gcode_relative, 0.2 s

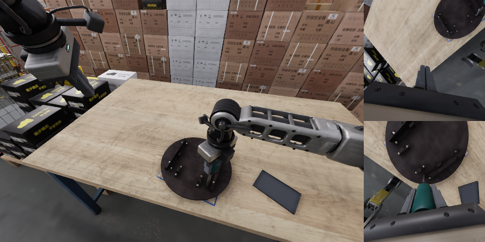R 399 -32 162, 0 0 -100, 75 -66 0, 36. L 385 297 408, 37 8 -93, -83 -42 -37, 0. Base. Head 11 40. Camera 123 16 572, 75 15 -64, 19 -98 0

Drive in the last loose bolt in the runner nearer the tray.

T1 G91 G1 X0.0 Y0.0 Z-0.5 A0.0 B0.0 C0.0 S26.3
T2 G91 G1 X0.0 Y0.0 Z0.0 A0.0 B0.0 C0.0 S5.2
